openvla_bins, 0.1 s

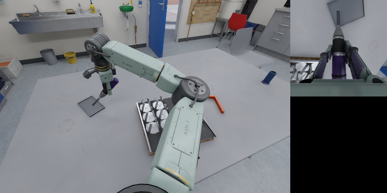R -187 -37 649, -8 60 80, -43 -74 51, 32. Base. Camera 544, 0 -74 -67

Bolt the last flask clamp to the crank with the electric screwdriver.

133 130 122 124 139 136 43 128 128 128
